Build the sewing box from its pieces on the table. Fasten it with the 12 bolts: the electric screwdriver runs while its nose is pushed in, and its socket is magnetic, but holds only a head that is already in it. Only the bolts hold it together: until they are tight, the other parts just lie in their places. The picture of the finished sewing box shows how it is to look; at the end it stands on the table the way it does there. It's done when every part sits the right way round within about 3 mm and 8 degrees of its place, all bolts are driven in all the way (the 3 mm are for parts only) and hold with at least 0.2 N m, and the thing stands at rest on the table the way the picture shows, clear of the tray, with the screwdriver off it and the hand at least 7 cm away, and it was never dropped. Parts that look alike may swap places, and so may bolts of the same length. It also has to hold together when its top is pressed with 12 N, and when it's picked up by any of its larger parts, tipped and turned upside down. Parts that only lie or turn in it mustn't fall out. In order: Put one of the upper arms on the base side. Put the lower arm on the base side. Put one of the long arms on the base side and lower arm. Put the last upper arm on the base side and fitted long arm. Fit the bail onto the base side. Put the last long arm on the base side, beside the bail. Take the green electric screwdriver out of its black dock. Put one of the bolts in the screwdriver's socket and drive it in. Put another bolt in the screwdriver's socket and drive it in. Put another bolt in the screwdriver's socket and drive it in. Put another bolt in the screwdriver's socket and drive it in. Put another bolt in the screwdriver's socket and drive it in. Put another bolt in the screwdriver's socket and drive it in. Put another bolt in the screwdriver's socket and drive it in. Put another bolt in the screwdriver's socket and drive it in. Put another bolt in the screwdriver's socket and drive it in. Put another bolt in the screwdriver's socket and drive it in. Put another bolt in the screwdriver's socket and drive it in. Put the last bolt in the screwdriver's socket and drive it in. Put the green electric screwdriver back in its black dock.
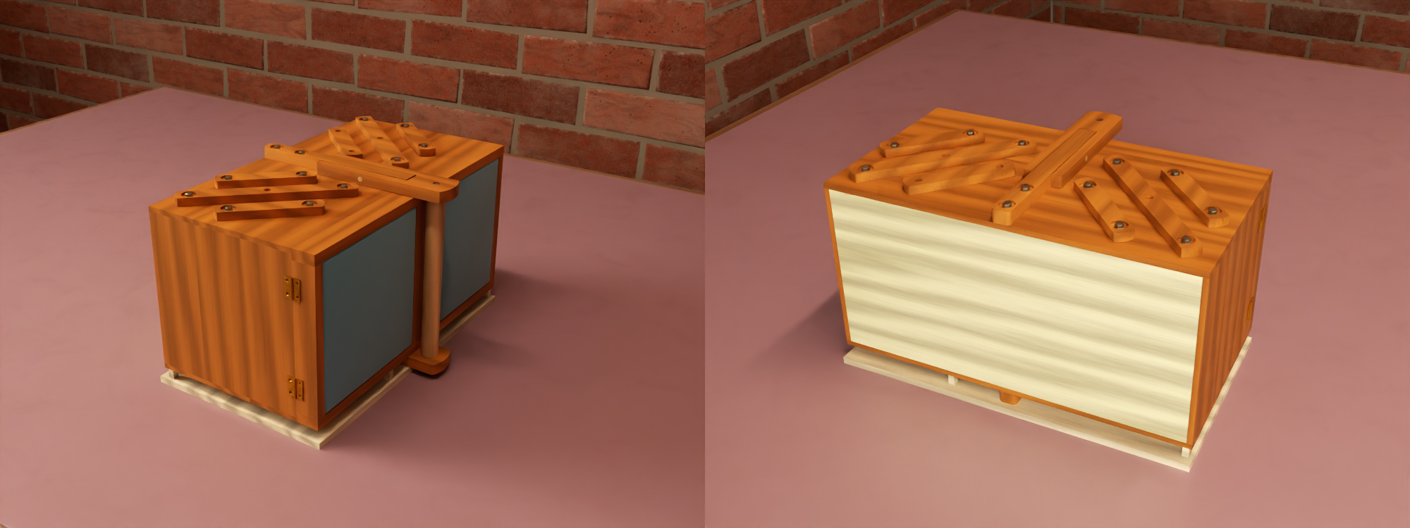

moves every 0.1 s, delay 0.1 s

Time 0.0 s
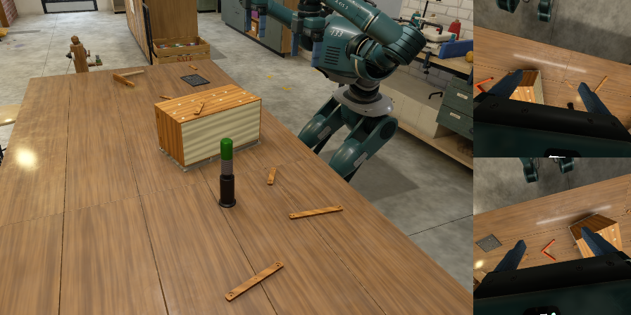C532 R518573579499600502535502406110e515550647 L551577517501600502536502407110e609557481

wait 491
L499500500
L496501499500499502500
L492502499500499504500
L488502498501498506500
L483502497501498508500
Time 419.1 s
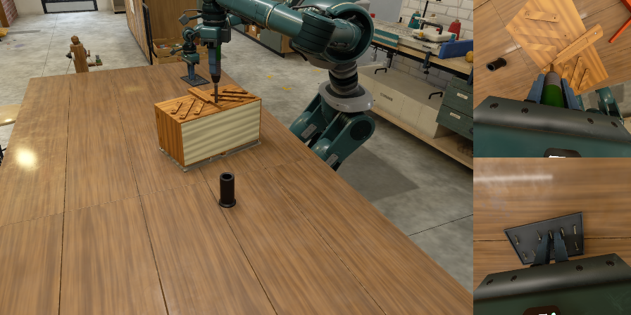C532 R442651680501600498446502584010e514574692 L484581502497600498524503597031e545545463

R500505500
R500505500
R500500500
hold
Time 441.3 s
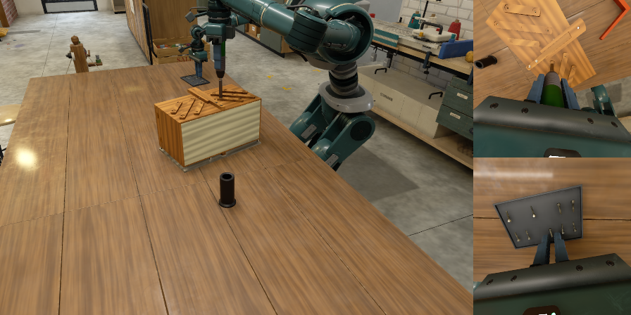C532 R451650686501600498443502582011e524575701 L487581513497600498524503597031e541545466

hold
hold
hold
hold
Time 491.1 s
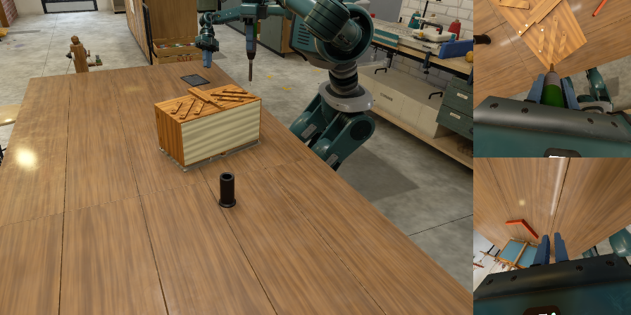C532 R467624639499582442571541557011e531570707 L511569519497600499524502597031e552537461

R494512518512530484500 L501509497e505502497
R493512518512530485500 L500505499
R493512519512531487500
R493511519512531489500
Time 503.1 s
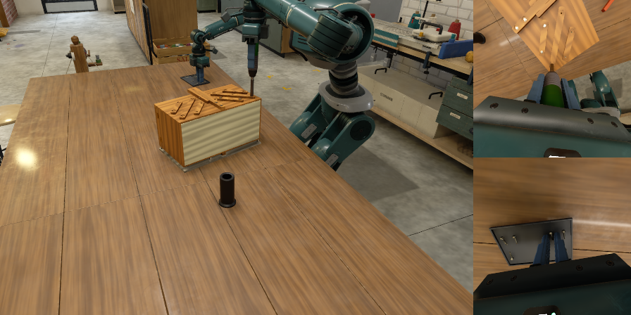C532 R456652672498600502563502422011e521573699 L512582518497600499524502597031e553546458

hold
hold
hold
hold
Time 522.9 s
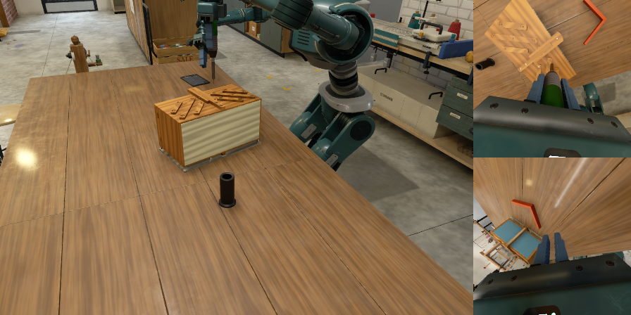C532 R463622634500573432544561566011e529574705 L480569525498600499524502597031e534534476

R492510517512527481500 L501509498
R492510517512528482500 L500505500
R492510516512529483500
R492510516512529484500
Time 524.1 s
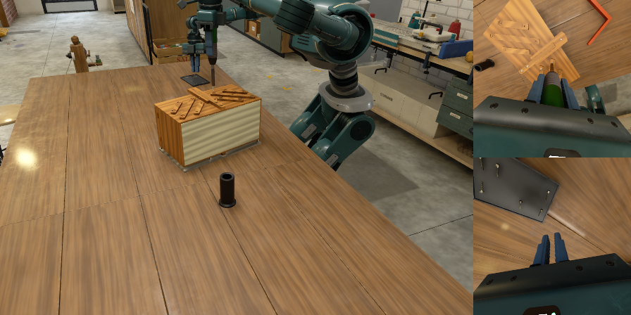C532 R453635656498598481592494461011e519570698 L480574523497600499524502597031e534536474

R489513522511531497500e491498491
R489512521509527498500
R492510516507519499500
R494510512504511500500
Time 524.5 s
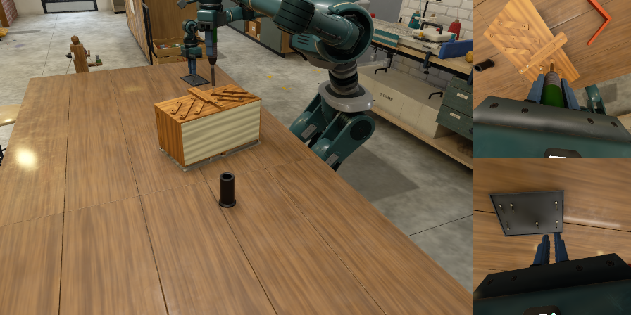C532 R447641666499600499562500421011e515570693 L480574523497600499524502597031e534536474

R493514513
R493518512
R496516506500500500500
R499510502
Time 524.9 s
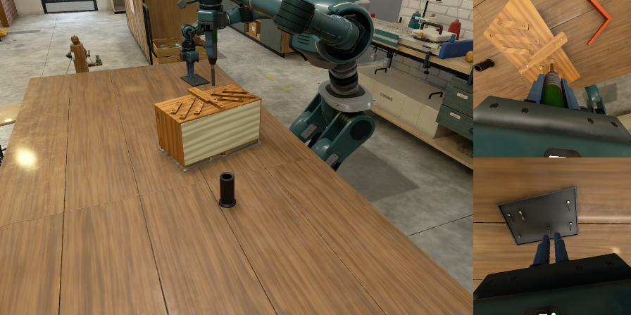C532 R445647671499600501557502418011e513573691 L480574523497600499524502597031e534536474

R500505500
hold
hold
hold
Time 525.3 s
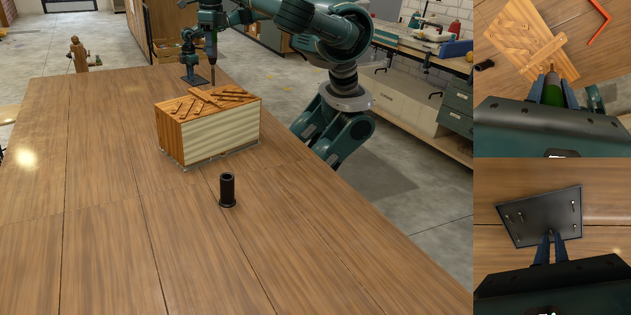C532 R444649671499600501557502418011e513574690 L480574523497600499524502597031e534536474

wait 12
L500500500
L501502501
L501504501
L500505500
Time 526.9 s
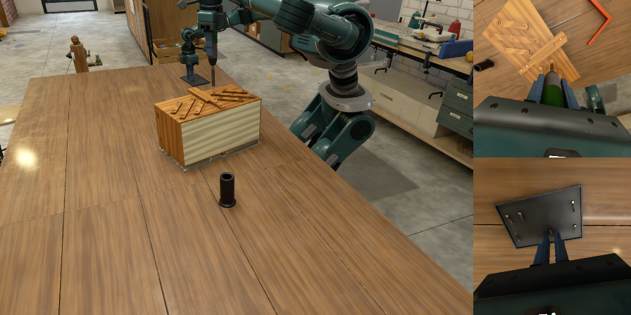C532 R444649671499600501557502418011e513574690 L481575523497600499524502597031e534536474

L500505500
L500505500
L500504500
L500504500
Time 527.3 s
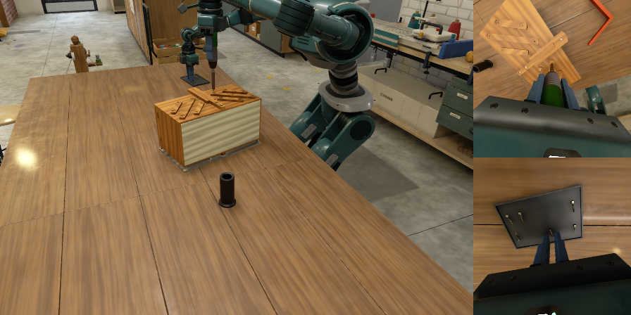C532 R444649671499600501557502418011e513574690 L480577523497600499524502597031e534538474

L500499500
hold
hold
hold
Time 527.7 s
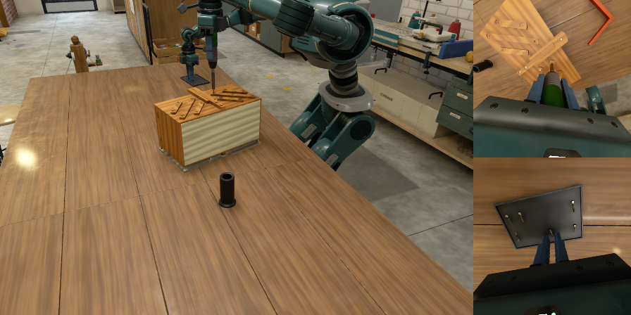C532 R444650671499600501557502418011e513574690 L480577523498600499524502597031e534538474

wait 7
L500500500
L500502500
L500505500
L500506500
hold
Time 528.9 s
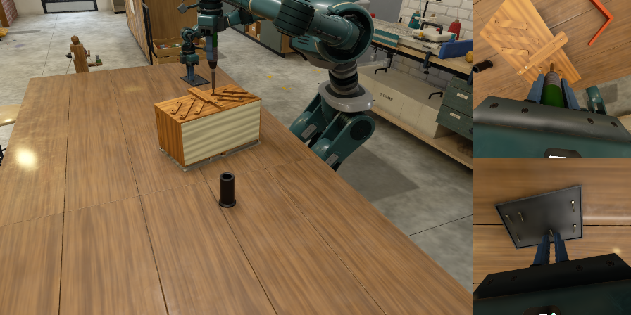C532 R444649671498600501557502418011e513574690 L481577523497600499524502597031e534538473

L501504500
hold
L501501501
L500502501
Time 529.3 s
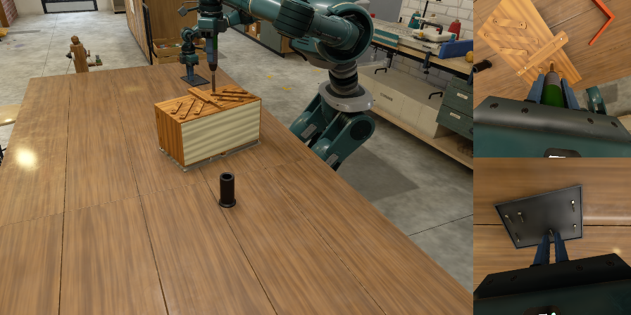C532 R444649671499600501557502418011e513574690 L481579523497600499524502597031e534539473

L499504501
L499505501
L499505501
L498504500
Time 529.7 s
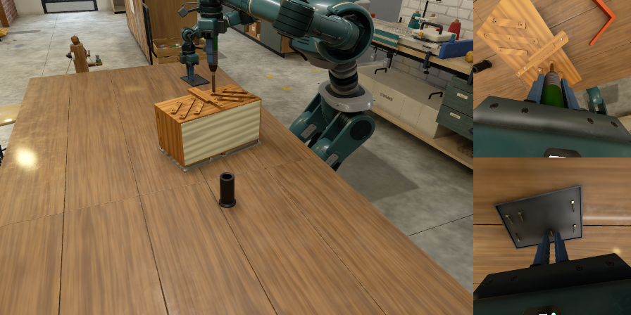C532 R444649671498600501557502418011e513574690 L481580523498600498524502597031e534539473

L499504499
hold
L500504498
L501504499
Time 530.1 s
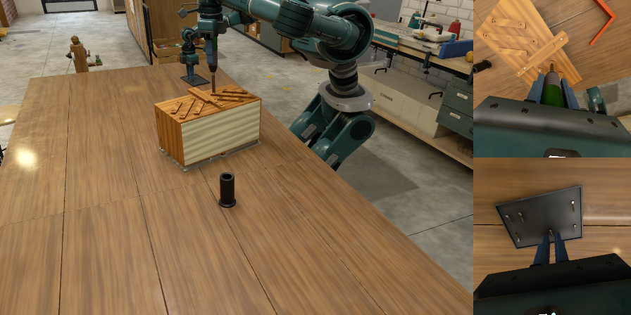C532 R444649671498600501557502418011e513574690 L480580523498600499524502597031e534539473

hold
L500504501
hold
L499504500
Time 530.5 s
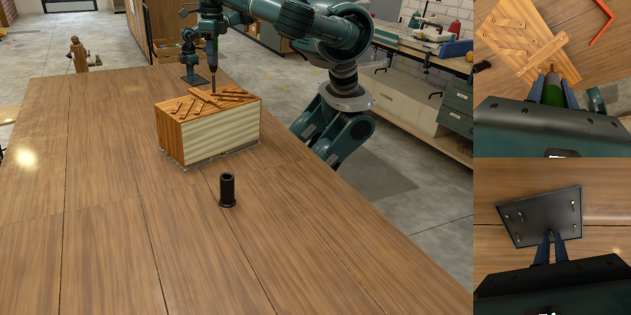C532 R444649671498600501557502418011e513574690 L481580523497600499524502597031e534539473

hold
hold
hold
hold
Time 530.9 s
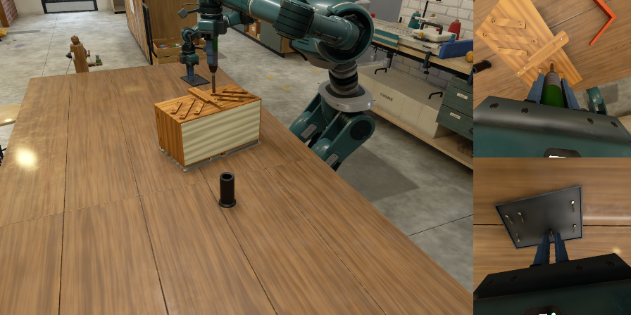C532 R444649671498600501557502418011e513574690 L481580523498600499524502597031e534539473

Le490533499
hold
L499505499
hold
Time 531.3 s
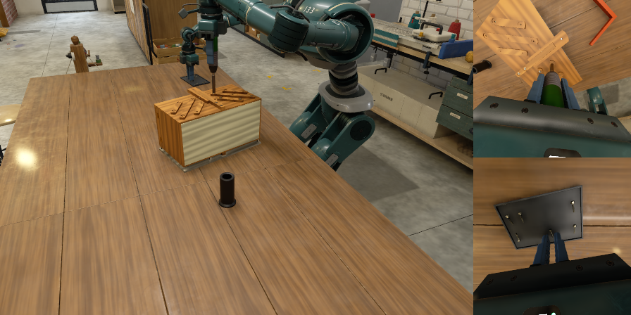C532 R444650671499600501557502418011e513574691 L481580523498600498524502597031e531547473

L500505500
L499506500
L499506500
L499506500
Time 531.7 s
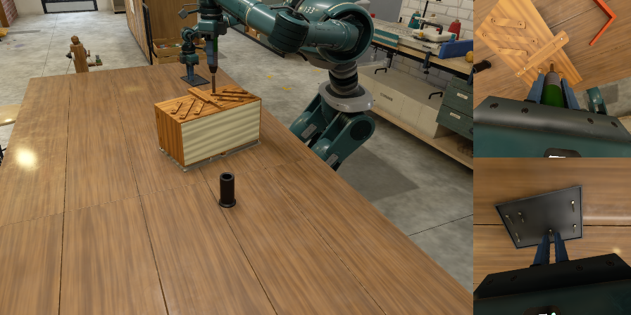C532 R444649671498600501557502418011e513574691 L481581523497600499524502597031e531547473

L500506500
L500506500
hold
L499506500
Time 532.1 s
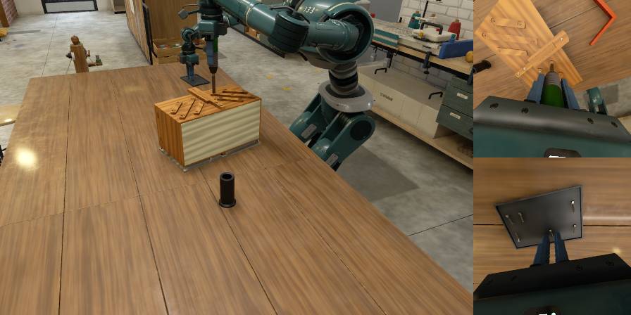C532 R444649671498600501557502418011e513574691 L481581523497600498524502597031e531547473

hold
hold
Le498509499
L499506500
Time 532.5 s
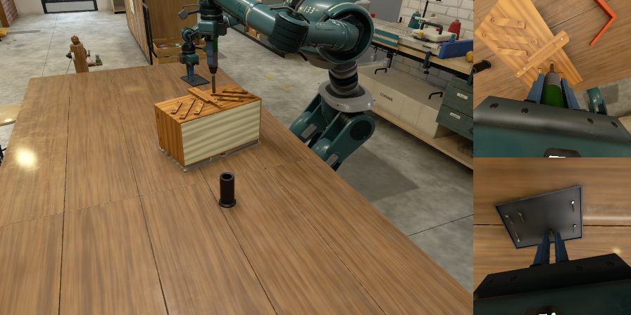C532 R444649671498600501557502418011e513574691 L481581523497600499524502597031e531547473

L499507500
hold
hold
hold
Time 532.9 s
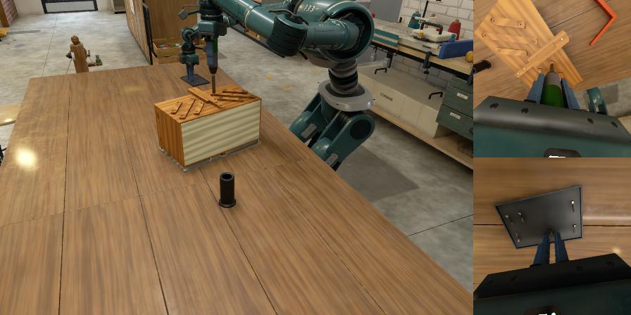C532 R444649671498600501557502418011e513573690 L481581523498600498524502597031e531549473

hold
hold
L500507500
hold
